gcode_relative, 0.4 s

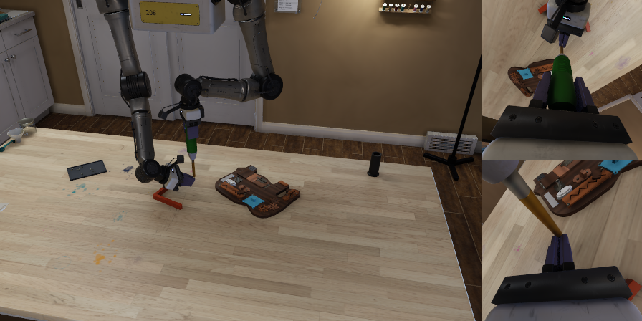R 210 69 814, -50 72 -48, 85 50 -15, 2. L 204 87 1025, -1 -1 -100, -84 -54 1, 37. Base. Camera 1520 552 1780, -83 -18 -53, -21 98 0

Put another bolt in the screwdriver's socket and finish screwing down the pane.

T1 G91 G1 X0.0 Y0.0 Z0.0 A0.0 B0.0 C0.0 S0.3
T2 G91 G1 X1.0 Y-1.0 Z-1.3 A0.4 B0.2 C-36.1 S0.0
